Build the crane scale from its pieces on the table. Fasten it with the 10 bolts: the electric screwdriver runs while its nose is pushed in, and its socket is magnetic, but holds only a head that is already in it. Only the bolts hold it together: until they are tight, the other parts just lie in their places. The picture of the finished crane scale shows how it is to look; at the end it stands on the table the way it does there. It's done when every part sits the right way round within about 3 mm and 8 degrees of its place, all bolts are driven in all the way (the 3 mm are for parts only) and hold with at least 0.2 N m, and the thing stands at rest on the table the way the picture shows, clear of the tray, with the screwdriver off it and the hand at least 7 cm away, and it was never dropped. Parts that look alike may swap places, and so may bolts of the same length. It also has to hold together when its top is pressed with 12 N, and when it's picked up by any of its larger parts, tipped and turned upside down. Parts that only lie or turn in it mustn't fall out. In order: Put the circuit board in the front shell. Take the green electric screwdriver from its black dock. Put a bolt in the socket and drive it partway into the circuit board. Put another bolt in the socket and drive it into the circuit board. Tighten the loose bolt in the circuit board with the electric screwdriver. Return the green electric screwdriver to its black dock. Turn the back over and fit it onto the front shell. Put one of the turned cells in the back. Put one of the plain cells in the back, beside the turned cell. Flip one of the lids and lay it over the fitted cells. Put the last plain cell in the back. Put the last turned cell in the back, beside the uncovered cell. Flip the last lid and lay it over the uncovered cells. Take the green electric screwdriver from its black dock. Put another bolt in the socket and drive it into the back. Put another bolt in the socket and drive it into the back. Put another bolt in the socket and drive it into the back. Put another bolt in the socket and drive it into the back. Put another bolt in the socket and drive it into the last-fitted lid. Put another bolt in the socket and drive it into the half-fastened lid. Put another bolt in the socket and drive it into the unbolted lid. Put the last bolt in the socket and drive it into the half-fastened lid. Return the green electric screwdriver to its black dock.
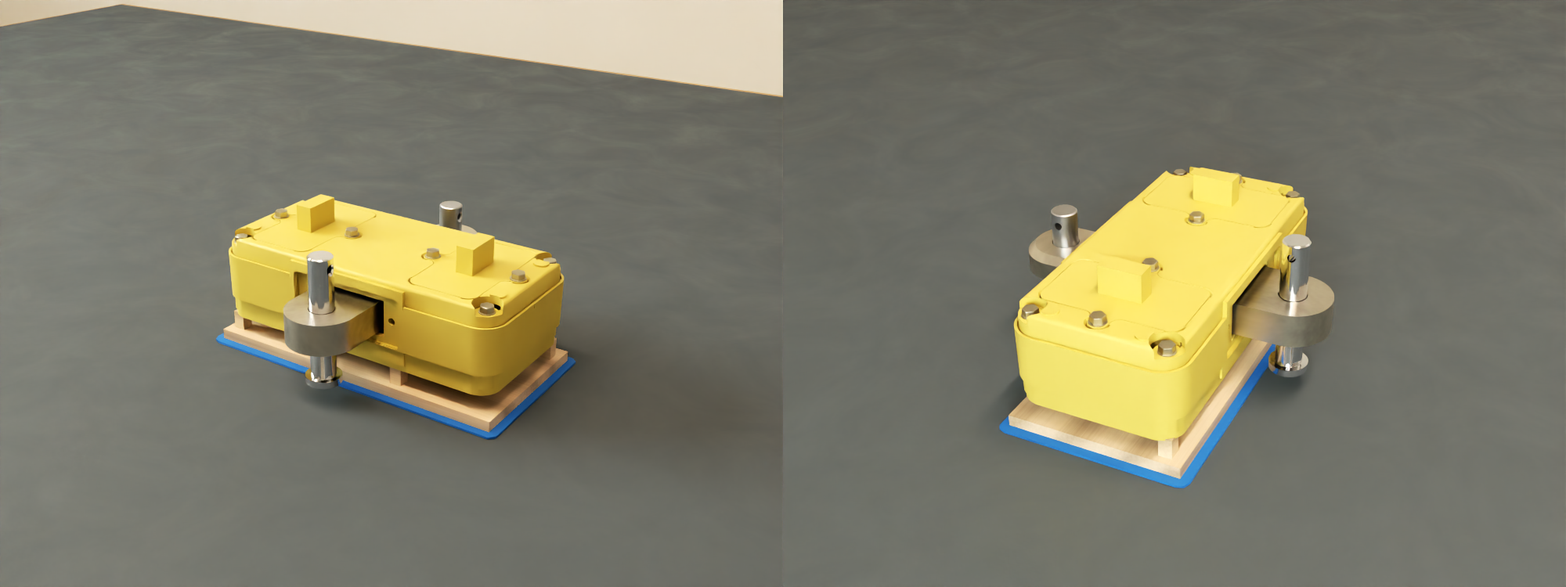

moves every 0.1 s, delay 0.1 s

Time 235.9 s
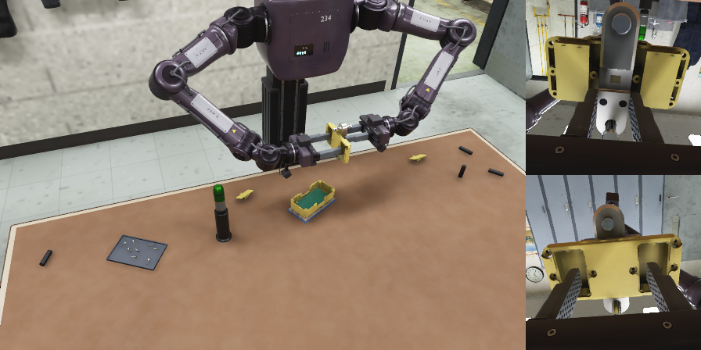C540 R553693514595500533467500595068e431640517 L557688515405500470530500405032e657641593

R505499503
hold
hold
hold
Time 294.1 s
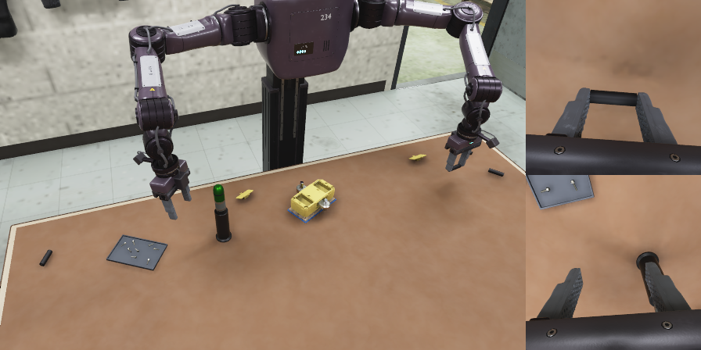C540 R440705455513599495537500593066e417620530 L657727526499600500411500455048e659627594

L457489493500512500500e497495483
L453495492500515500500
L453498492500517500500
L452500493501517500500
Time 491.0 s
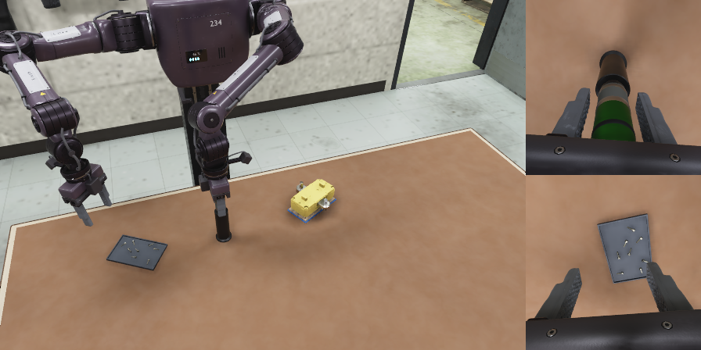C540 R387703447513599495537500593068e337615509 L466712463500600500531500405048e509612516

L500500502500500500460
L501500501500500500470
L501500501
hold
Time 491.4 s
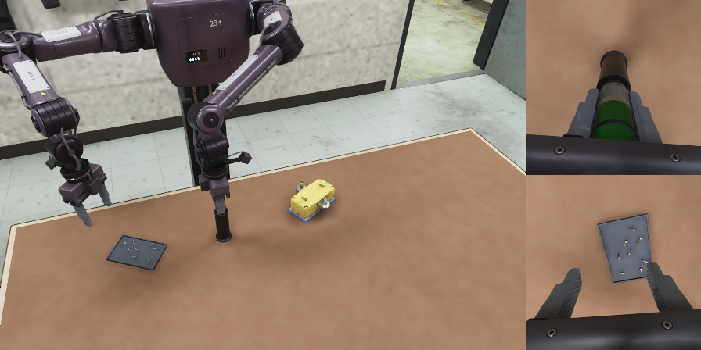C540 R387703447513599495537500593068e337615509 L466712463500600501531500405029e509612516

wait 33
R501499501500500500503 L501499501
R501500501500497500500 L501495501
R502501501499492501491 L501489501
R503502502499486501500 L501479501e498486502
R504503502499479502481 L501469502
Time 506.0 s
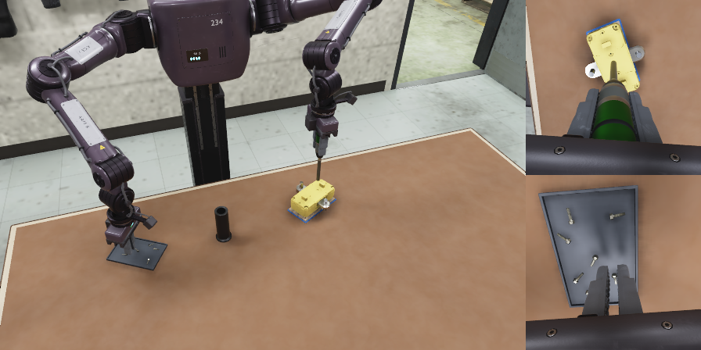C540 R402735444493600502476501403008e364623487 L538689498500600501531501405029e567594561

R491500504500498500500
R486500504499496500500
R481500504499495500500
R483499504500495500500
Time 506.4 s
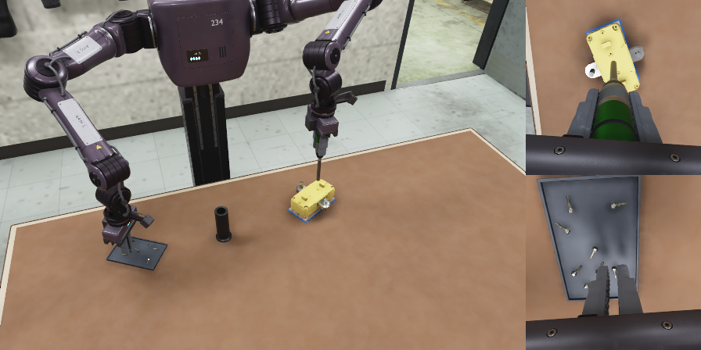C540 R398736445493600502479500402008e362623488 L538689498500600501531501405029e568594561

R488498503500496500500
R494499502
hold
hold
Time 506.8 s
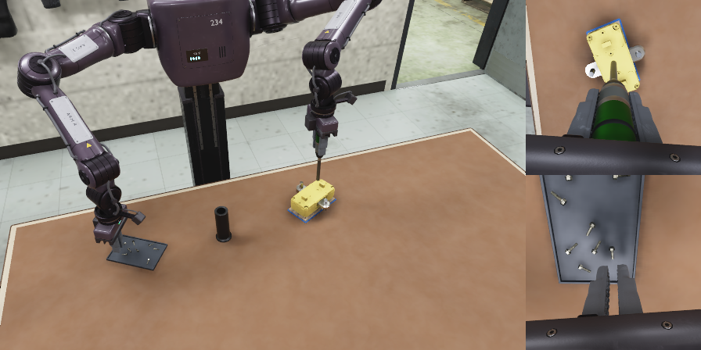C540 R393736446493600501485500401008e358622490 L538688498500600501531500405029e567594561

hold
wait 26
R500501501
R501506502
R502510502
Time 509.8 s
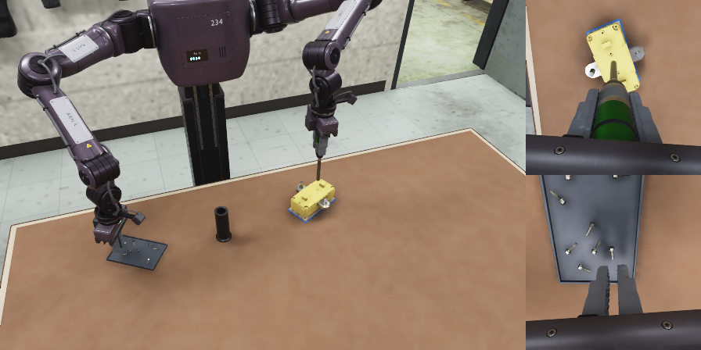C540 R393736446493600501485500401008e358622490 L538688498500600501531501405029e568594561

R502511501
R502510501
R501508501
R500505501
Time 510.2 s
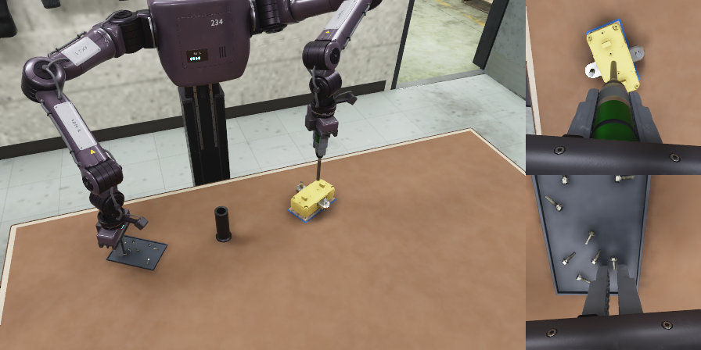C540 R394741446493600502485500401008e360625489 L538689498500600501531501405029e568594561

hold
hold
R500501501500500500492
hold
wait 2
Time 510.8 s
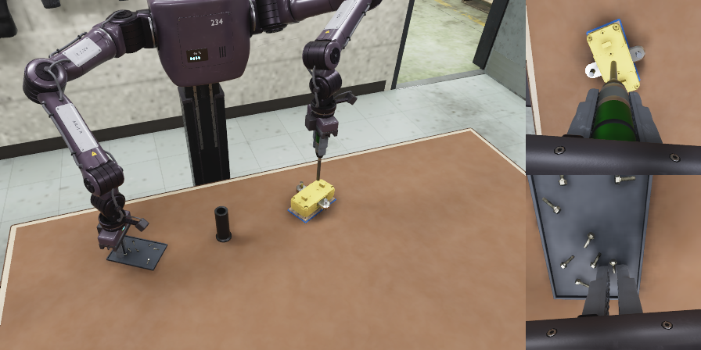C540 R394742446493600501484500401008e361625489 L538688498500600500531500405029e567594561

hold
hold
hold
hold
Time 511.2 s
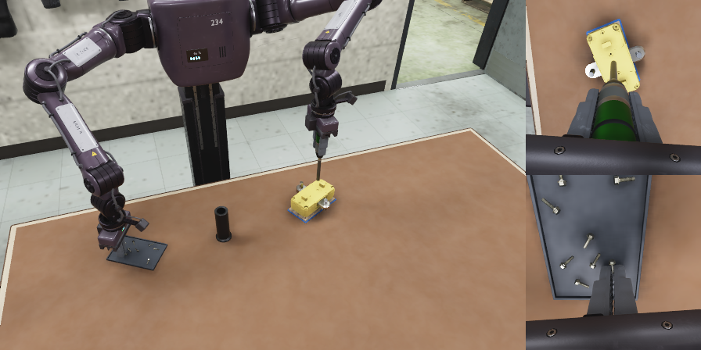C540 R394742446493600501484500401002e361625489 L538689498500600501531501405029e567594561

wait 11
R499499502 L499499501500500501500
R499493502 L499499501499500504500
R500486502 L498500502497500507500
R504480504 L497500504496500511500
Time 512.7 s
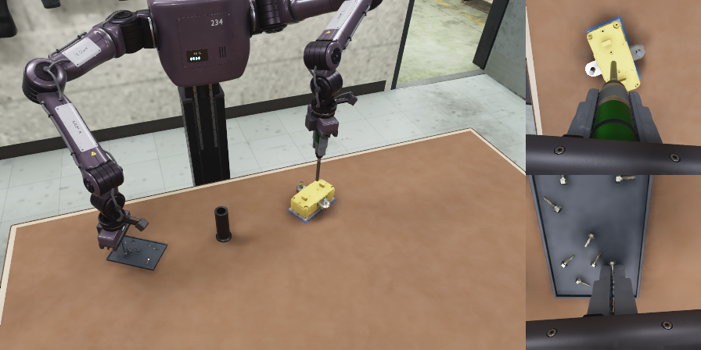C540 R393741446493600501485500401002e360625489 L537689498497600500531501405029e568595562

R512478508500498499500 L495500504495500514500
R524482515501496497500 L495500503495500516500e512520522
R535488521501495496500 L495500503495500516500
R541492524501494496500 L496500502495500516500
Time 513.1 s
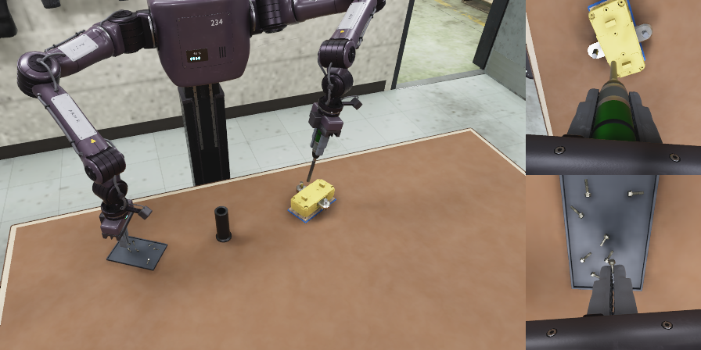C540 R399733449495600501487501401002e358621491 L535689499478597493531501405029e574602572

R543492524501494496500 L495501502495500516500
R543493525501494496500 L495502503494500516500
R544492525500494495500 L494503504495500516500
R542492526500493495500 L494503503495500516500
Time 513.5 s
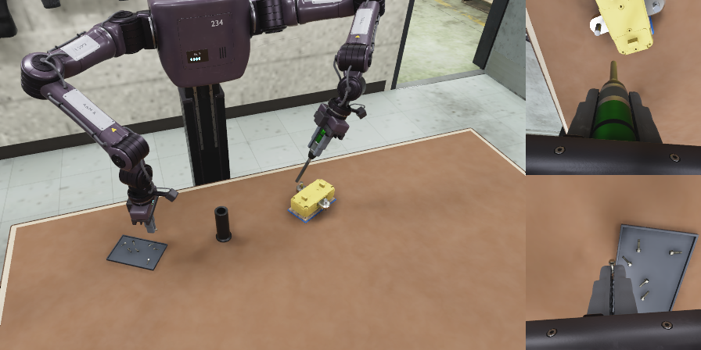C540 R418730459501600502497502400002e361621488 L533690499455588486531501405029e577609582

R541492526501493495500 L494504502495500515500
R541493527501494495500 L495505503495500515500
R542493527501494495500e523500491 L495506503495500516500
R543493526501494496500 L496507503494500516500
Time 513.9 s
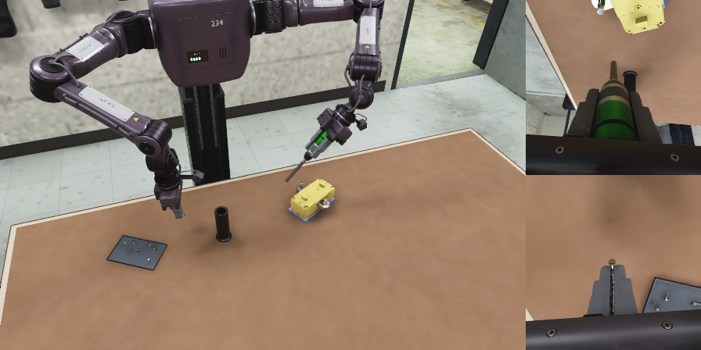C540 R437727471508600504507503400002e368622486 L531693500435574480530501405029e578615588

R543494524501493496500 L496507502494499515500
R544496522500493495500 L495507503495499514500
R546495519500494494500 L494506502496500513500
R546495516500494495500 L493506501497500510500
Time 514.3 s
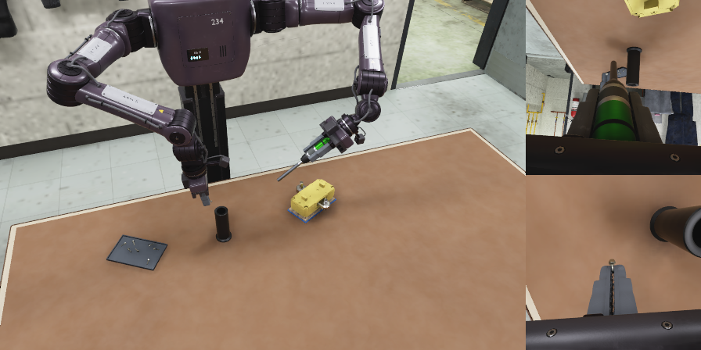C540 R456724481514599506517503402002e380623482 L529696501420555474531500405029e578619590

R546496513500494495500 L491505500497500507500
R547497512500494495500 L490504499498500504500
R546496510500494495500 L490504498500500502500
R539495509499495496500 L490503498
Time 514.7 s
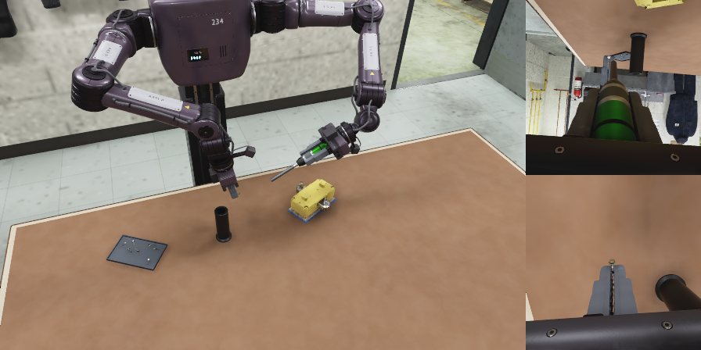C540 R477723487520598507526502404002e395625480 L526699500414544473531500405029e578622588

R531494507499497497500 L492502498
R520493505 L495500500
R510494504
R504496502
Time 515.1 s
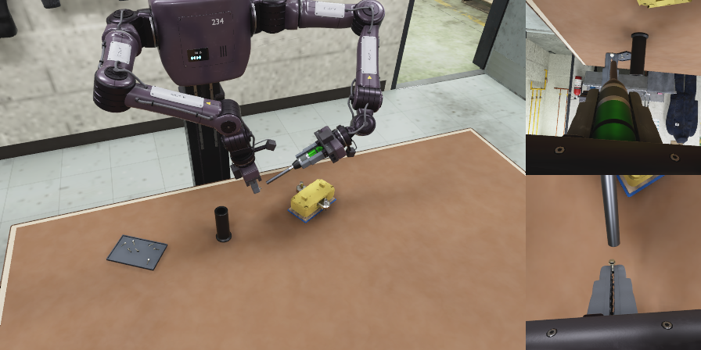C540 R492721490523597508531500405002e406626481 L523701499414543473531501405029e578623587

hold
hold
hold
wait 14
L498500501
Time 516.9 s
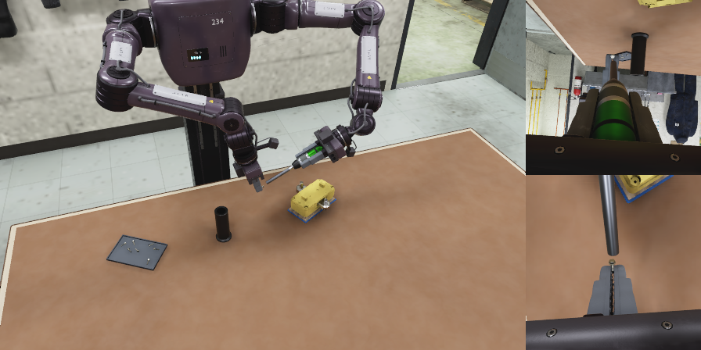C540 R493720491524597508531500405002e407626481 L523700500414543473531501405029e578623587

L496503501
L495505501
L495505501
L496504501
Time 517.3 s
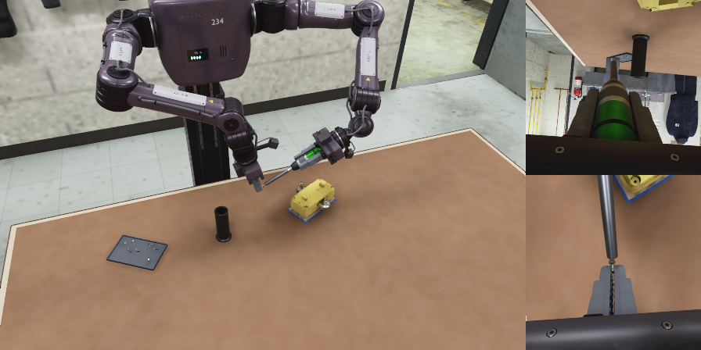C540 R493720491524597508531500405002e407626481 L522702500414543473530501405029e578623586

L497502501
hold
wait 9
L498499500
L496500500
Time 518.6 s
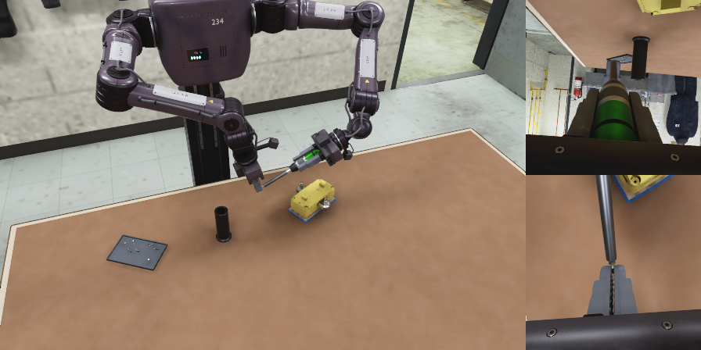C540 R493720491524597508531500405002e407626481 L522704500414543473531501405029e578624585

L495501500
L495501500
R500498501 L494501500
L494502499
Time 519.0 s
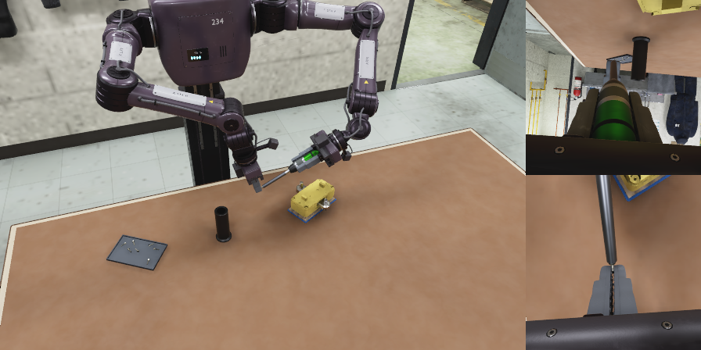C540 R493720490523597508531500405002e407626481 L521704499414543473531501405029e578624585

hold
hold
L496500501
hold
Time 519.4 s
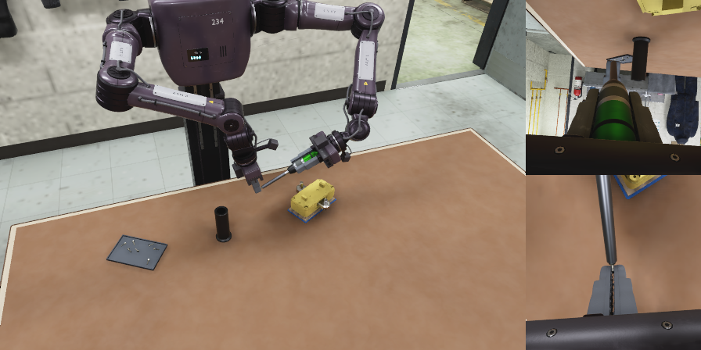C540 R492721490522597507531500405002e407626481 L520705499414543473530501405029e578625584

hold
R502496502
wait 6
L495501500
L494501500
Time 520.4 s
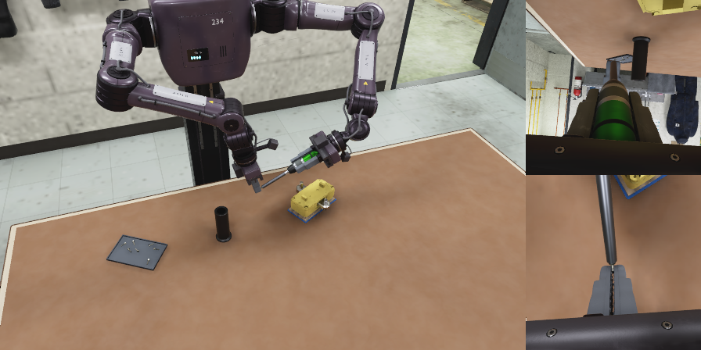C540 R492720490522597507531500405002e407626481 L520705499414543473531501405029e578625584

L494501500
hold
hold
hold
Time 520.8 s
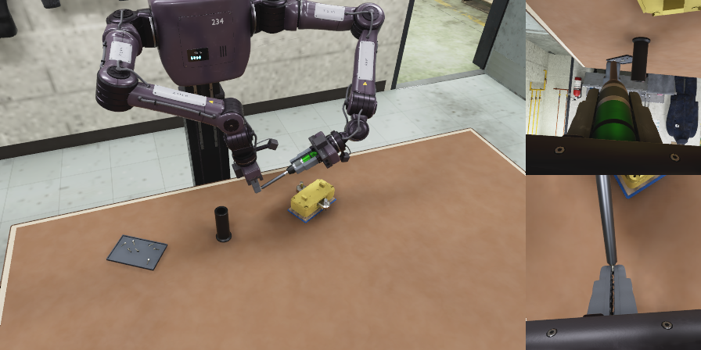C540 R492720490522597507531500405002e407626481 L519705499414543473531501405029e578625584

hold
hold
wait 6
L498498501
L501496503
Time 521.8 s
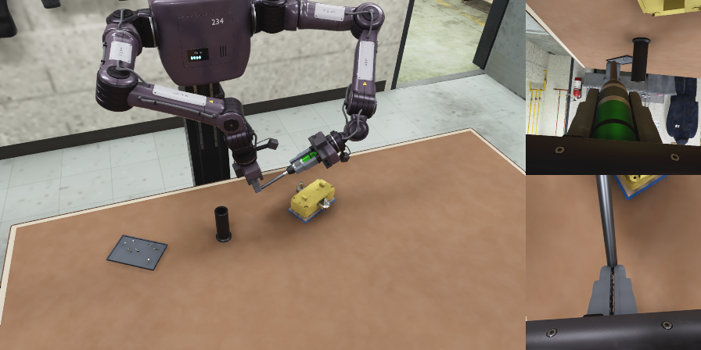C540 R492720490523597507531500405002e407626481 L519705499414543473531501405029e578625584

L503495503
L504494504
L505493504
L506492503
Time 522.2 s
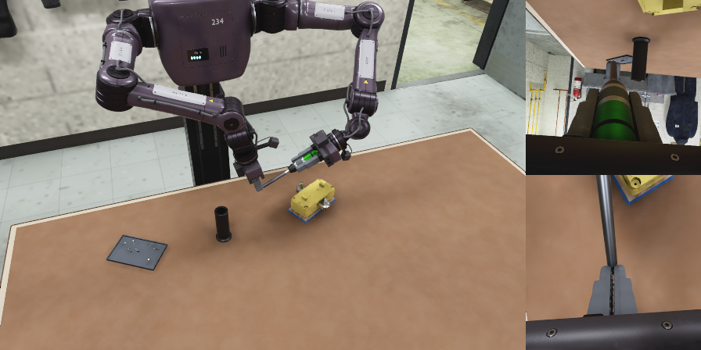C540 R494719491524597508531500405002e407626481 L521704500414544472531501405029e578624585

L505493502
R499500501 L504493503
L502495502
hold
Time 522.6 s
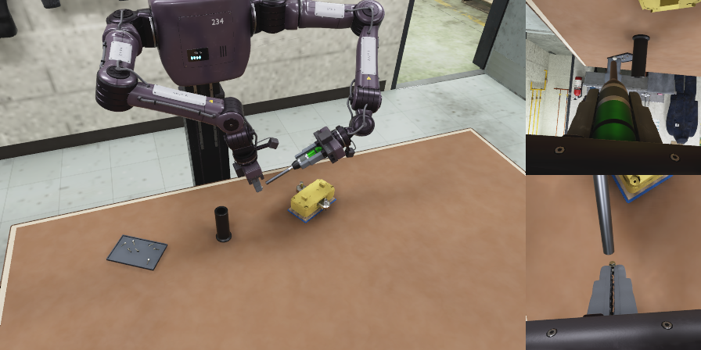C540 R493720491524597508531500405002e407626481 L523701501414543473531501405029e578623587

hold
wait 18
R498500500
R493502499
R485504497
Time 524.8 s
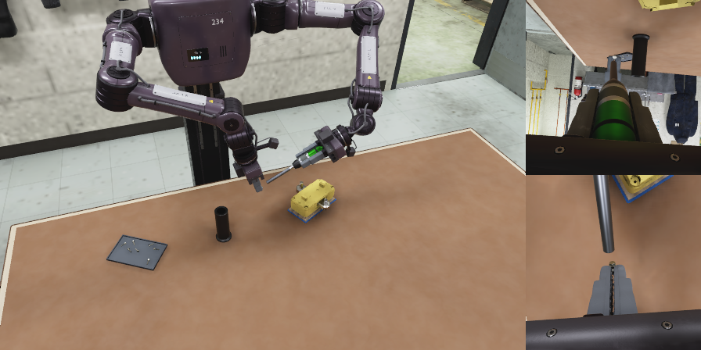C540 R493720491524597508531500405002e407626481 L524701501414543473531501405029e578623587

R471503495500500502500
R457501493499500503500
R449501491498500504500
R447501490499500505500
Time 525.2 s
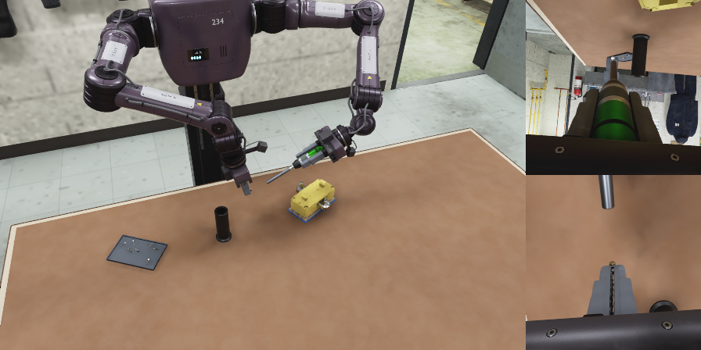C540 R482721488521597507531500405002e397625480 L524701501414543473531501405029e578623587

R449502487499500506500
R450505483498499506500
R453506478498499505500
R454507475499500505500
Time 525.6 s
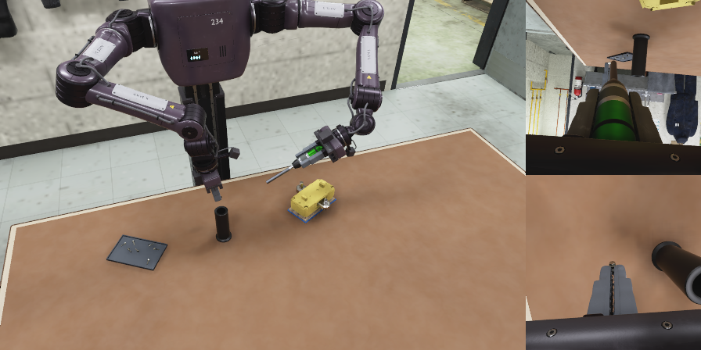C540 R459723482514599505532500405002e382622481 L524701501414543473531501405029e578623587

R455508473499501505500
R456508470498500505500e483495505
R457509469498500505500 Le500499497
R459509468498500505500
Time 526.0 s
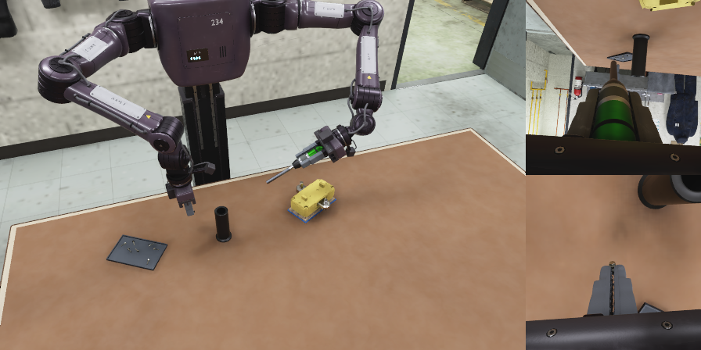C540 R440727469506600503532500405002e372621484 L524701501414543473531501405029e578624588

R458510467498500504500 L499497500499500500500
R456512468498500504500
R456508467498500505500
R458507469498500505500
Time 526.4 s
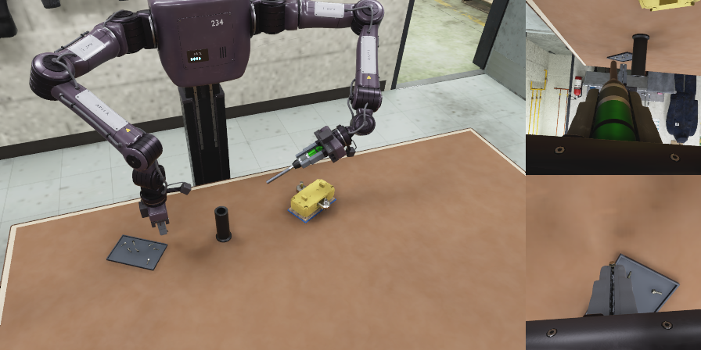C540 R421731455500600500531500405002e368620486 L524701501414543473531500405029e578623588

R466510475499500504500
R476513482499500503500
R487514491
R496514498
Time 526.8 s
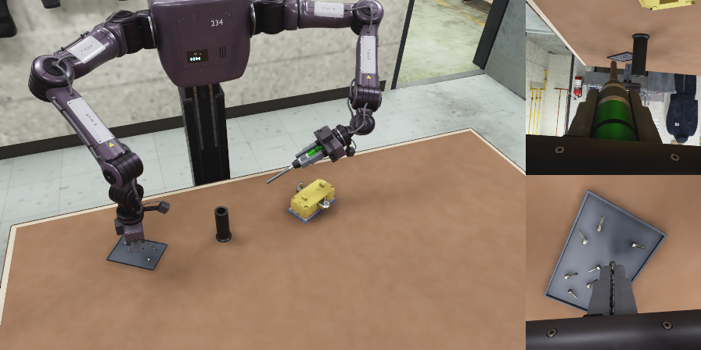C540 R407736443494600499532501405002e368622486 L523701501414543473531500405029e578623588

R500511500
R500507501
hold
R500500501
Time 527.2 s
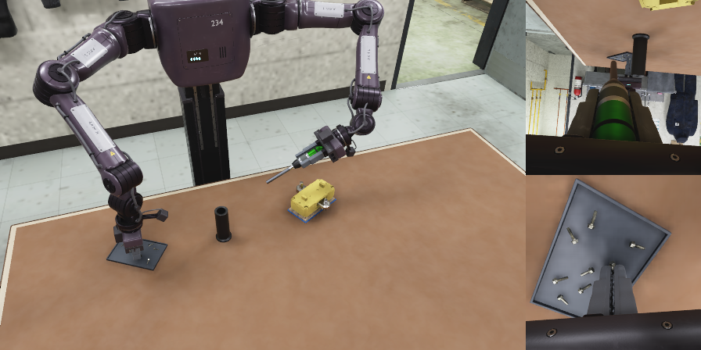C540 R406741442493600498532501405002e369625485 L524701501414543473531500405029e578623588

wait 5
R499499501500500500515
R499499501500500500504
R499499501500500500505
hold
R499499500499500500505
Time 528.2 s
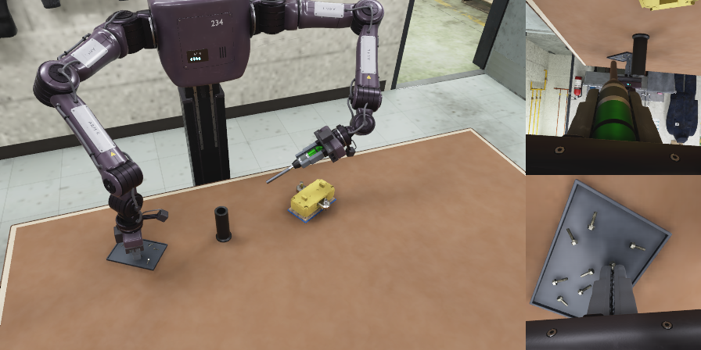C540 R406741442493600498532501405004e369625485 L524701501414543473531500405029e578623588

hold
R498500501
R498497501
R497492501
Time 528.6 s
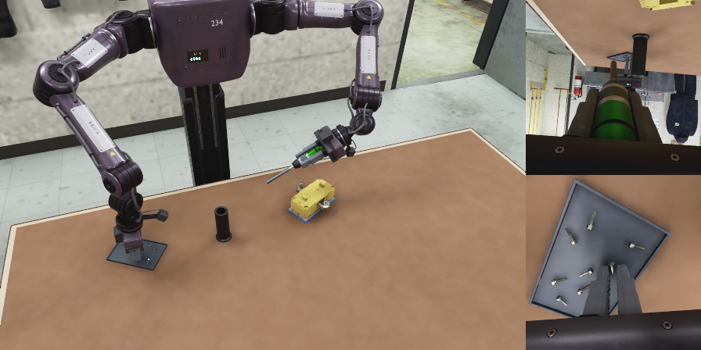C540 R406741442493600498532500405007e369625485 L524701501414543473531500405029e578623588

R498487500
R499486501
R499490501
R499495501
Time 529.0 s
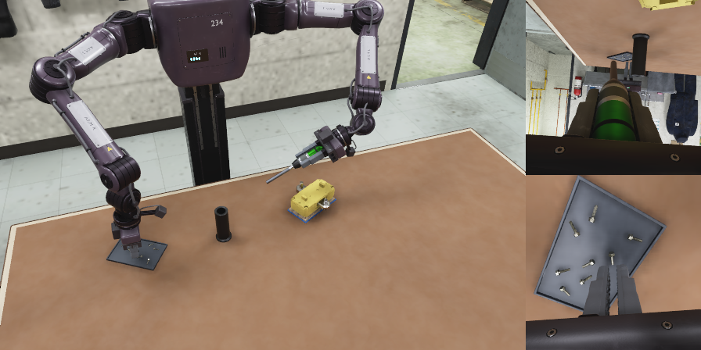C540 R405737442493600498532500405007e367622486 L523701501414543473531500405029e578623588

hold
hold
hold
hold
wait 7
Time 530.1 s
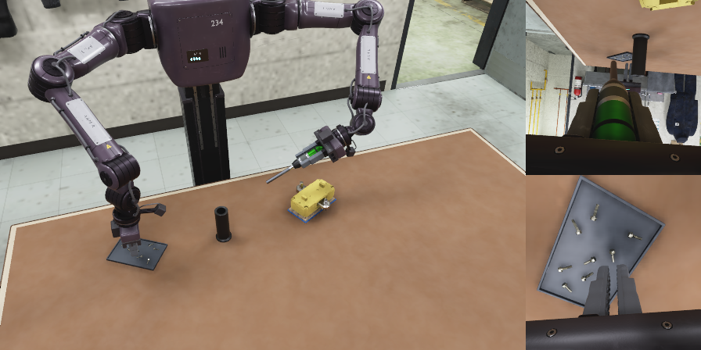C540 R405736442493600498532500405007e367622486 L524701501414543473531500405029e578623588

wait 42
R499500501
R499505501
R499510501501499500500
R499511501
R499511501500499499500
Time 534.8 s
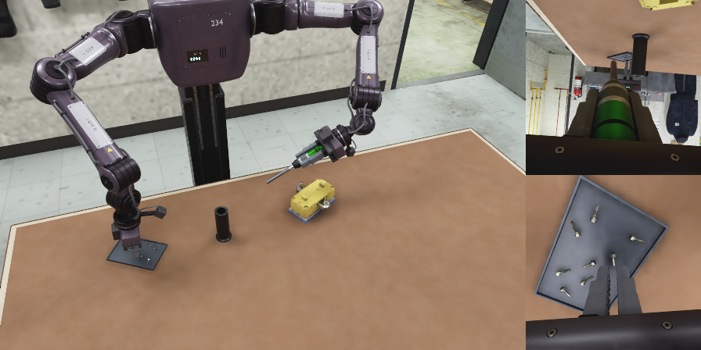C540 R405739442493600499532501405007e368623486 L524701501414543473531500405029e578623588

R499509501
R499506500
hold
hold
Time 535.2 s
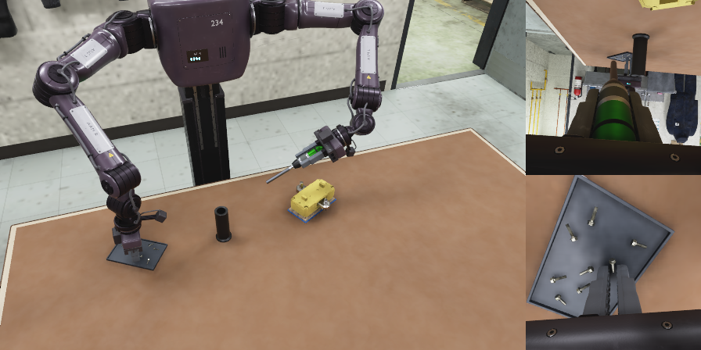C540 R405742442494600498533501406007e369625485 L523701501414543473531500405029e578623588

R499501501500500500493
hold
hold
hold
hold
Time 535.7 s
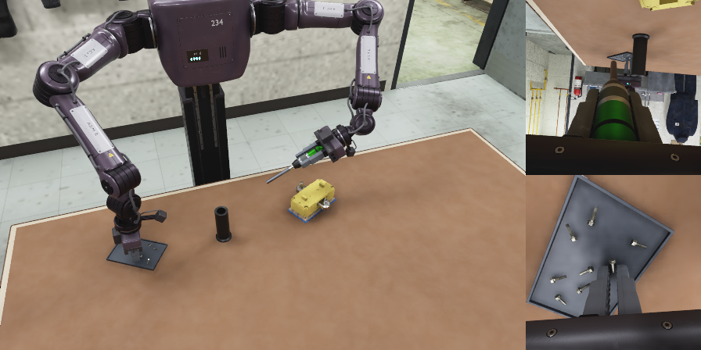C540 R405742442494600498533500406005e369625485 L524701501414543473531500405029e578623587

hold
hold
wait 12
R499499502
R499493501 L499499500
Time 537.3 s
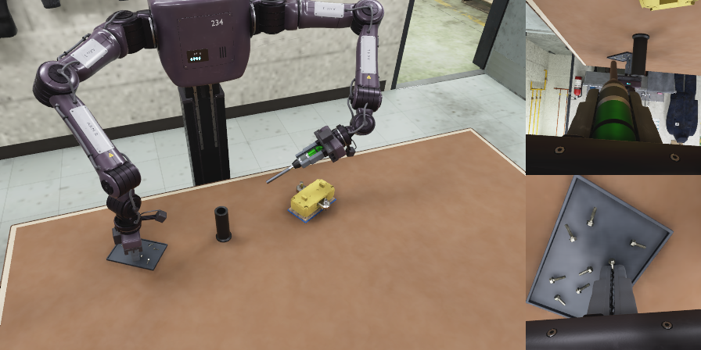C540 R405742442494600498533500406002e369625485 L524701501414543473531500405029e578623588

R501485502 L499498500
R504479505 L499498500
R511478510500500499500 L499498500
R523481519501500497500
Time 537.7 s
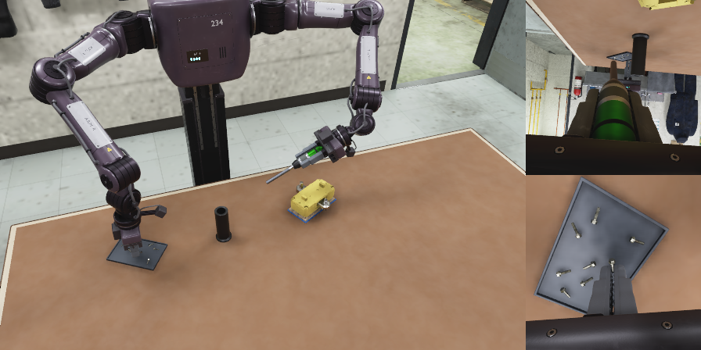C540 R406737443494600498533500406002e367622486 L523701500414543473531500405029e578623587

R533486527502500496500 L500499500
R538489531502501496500 L500499499
R540491532501501495500
R539492531501500495500 L499498500
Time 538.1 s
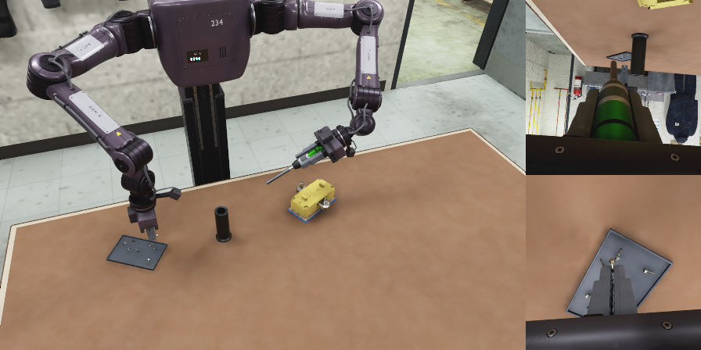C540 R419730453499600500532500405002e366620486 L523701500414543473531500405029e578623587

R538492531502500495500e513499495 L499498500
R539492532502500495500 L499498499e500501495
R541492532502500495500
R541491533502500496500 L499500500
